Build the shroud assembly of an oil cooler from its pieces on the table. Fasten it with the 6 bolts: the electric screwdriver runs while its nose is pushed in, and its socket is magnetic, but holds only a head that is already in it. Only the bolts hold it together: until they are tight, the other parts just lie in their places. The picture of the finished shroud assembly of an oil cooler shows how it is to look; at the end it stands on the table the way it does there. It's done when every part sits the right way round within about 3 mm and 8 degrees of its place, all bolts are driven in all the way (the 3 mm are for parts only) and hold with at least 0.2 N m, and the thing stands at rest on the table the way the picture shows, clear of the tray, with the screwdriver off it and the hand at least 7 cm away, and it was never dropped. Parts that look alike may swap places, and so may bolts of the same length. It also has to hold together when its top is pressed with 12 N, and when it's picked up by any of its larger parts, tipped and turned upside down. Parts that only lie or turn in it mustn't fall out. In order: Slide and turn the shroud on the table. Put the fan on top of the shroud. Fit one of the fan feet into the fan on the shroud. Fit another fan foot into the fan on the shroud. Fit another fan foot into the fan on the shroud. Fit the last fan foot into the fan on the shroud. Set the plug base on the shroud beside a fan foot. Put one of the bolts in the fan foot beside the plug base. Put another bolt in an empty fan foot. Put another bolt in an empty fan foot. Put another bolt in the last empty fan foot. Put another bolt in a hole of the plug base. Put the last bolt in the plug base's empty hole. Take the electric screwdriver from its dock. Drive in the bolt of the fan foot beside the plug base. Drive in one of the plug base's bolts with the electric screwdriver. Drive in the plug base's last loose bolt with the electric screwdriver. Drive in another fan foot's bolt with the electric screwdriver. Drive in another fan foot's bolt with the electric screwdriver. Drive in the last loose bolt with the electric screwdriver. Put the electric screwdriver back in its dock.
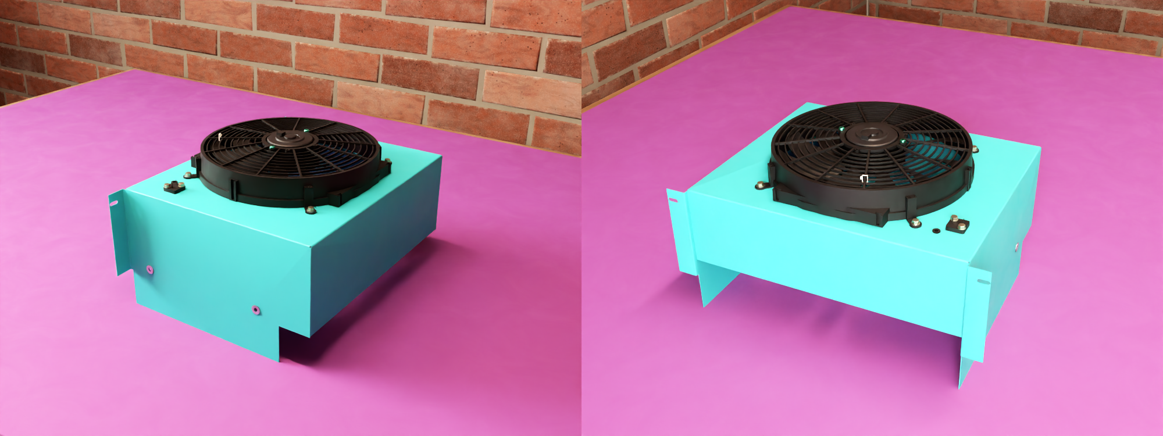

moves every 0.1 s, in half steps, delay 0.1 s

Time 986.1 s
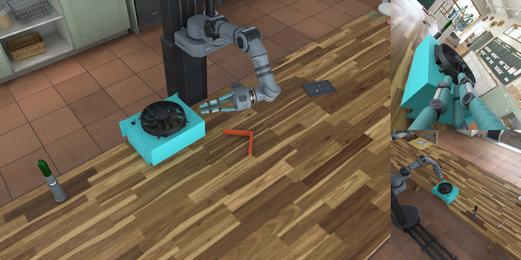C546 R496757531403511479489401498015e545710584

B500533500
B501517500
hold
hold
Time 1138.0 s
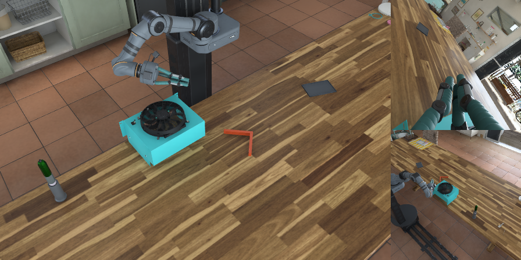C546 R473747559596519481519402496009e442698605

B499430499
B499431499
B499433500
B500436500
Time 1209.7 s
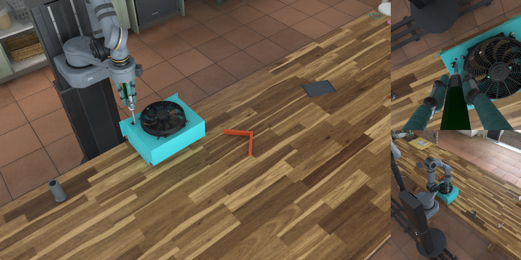C546 R420737519500600500558500581028e398627560

hold
hold
hold
hold
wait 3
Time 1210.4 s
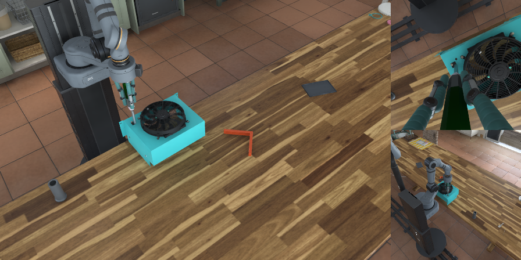C546 R420737519500600500558500581028e398627560

hold
hold
hold
hold
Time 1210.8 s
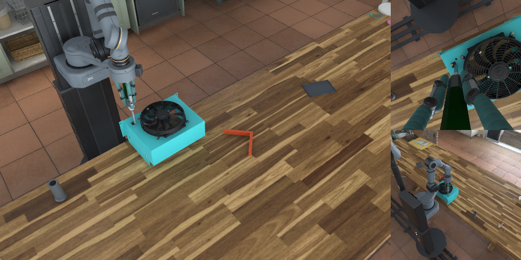C546 R420737519500600500558500581028e398627560

hold
hold
hold
hold
hold
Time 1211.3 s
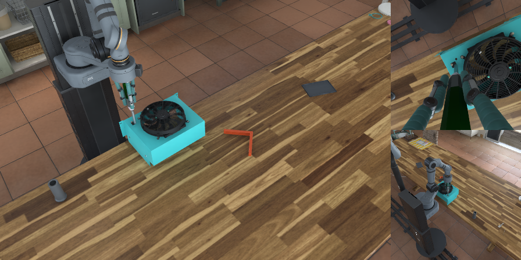C546 R420737519500600500558500581028e398627560

hold
hold
hold
R500502498
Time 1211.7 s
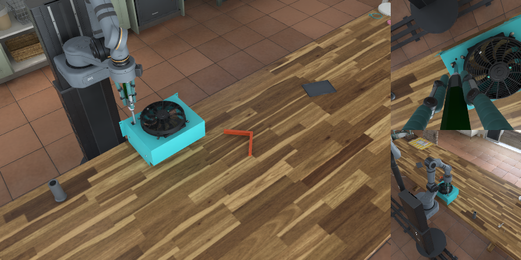C546 R420737519500600500558500581028e398627560

R500498500
R498494500
R490484500
R481472503e491500531
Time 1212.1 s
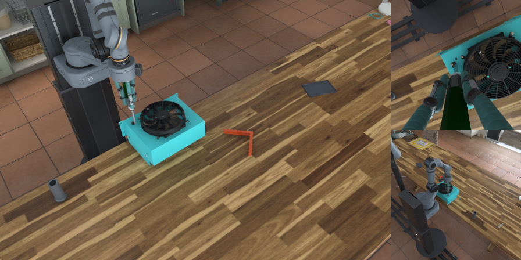C546 R420736519500600500558501581028e398627561

R481480505498500500500
R489498504
R494506499e510498500
R498506500
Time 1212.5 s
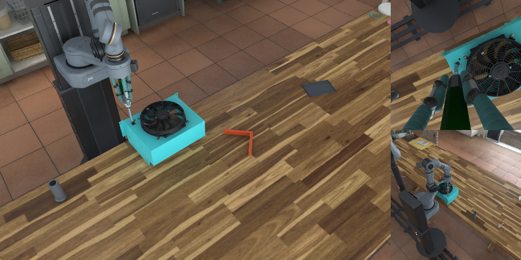C546 R417733520501600498558501581028e396627566

hold
R500498502
hold
hold
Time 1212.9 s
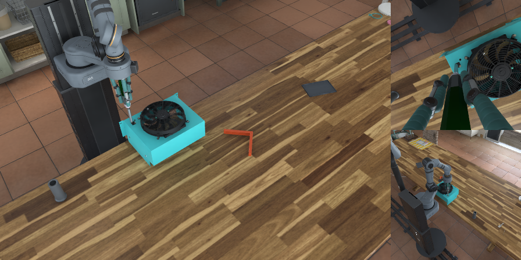C546 R417734520500600499558501581028e397627565

hold
hold
hold
R500502500
Re510502502
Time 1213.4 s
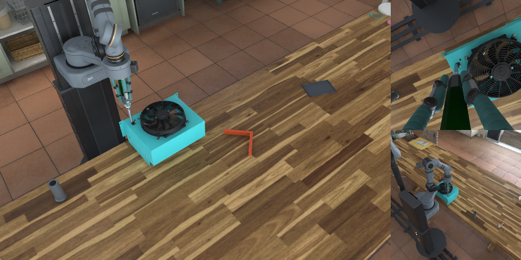C546 R417734520500600499558501581028e397627565

R500502500
R500502502
R500502500e510500500
R500498500e500500500
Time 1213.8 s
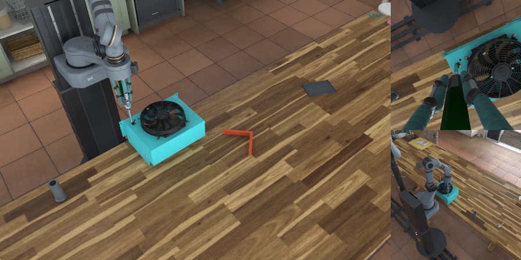C546 R417735520500600499558501581028e399627565

hold
hold
hold
hold
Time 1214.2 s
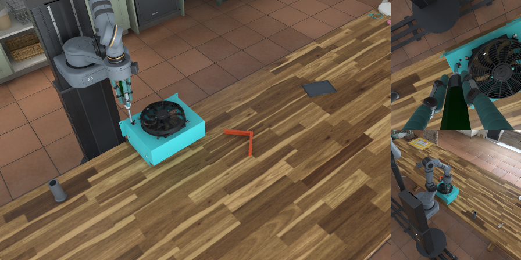C546 R417735520500600499558501581028e399627565

hold
hold
R500500500
R500504500
R500506500
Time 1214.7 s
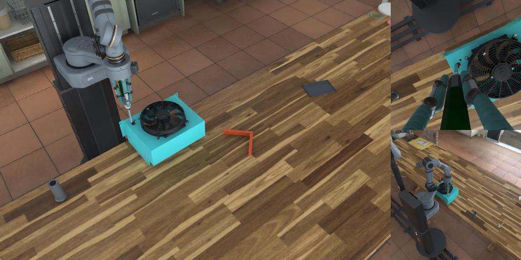C546 R417735520500600499558501581028e399627565

R500506498
hold
R502504500
hold
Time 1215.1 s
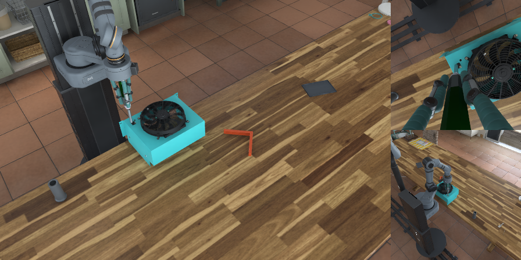C546 R417735520500600499558501581028e399627564

R502504502
R500504502
hold
R498506500
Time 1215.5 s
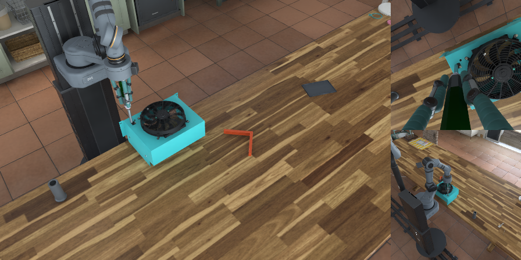C546 R417735520500600499558501581028e399627565

R498506498
R500504498
hold
R500504498
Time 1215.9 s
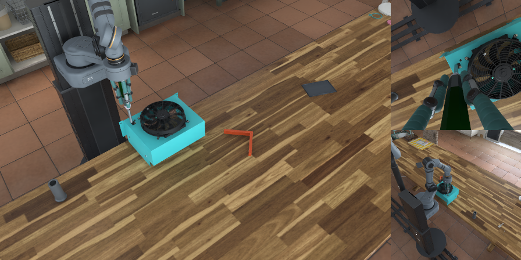C546 R417736520500600499558500581028e399627564

R502504498
R502506498
hold
R502504500
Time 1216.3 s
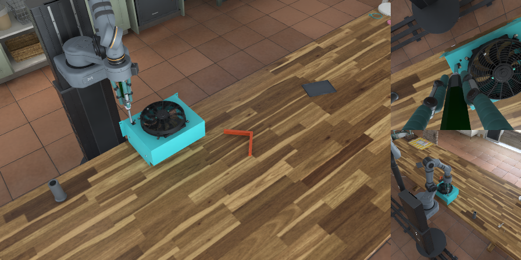C546 R417736520500600499558501581028e399627564

hold
R500504500
hold
R500506500
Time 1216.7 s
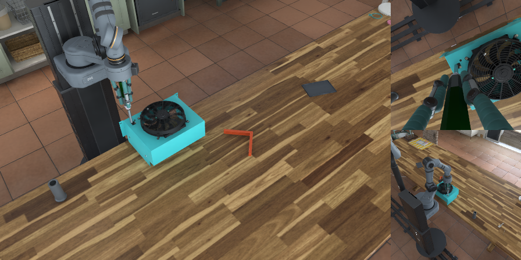C546 R417736520500600499558501581028e399627564

hold
hold
hold
hold
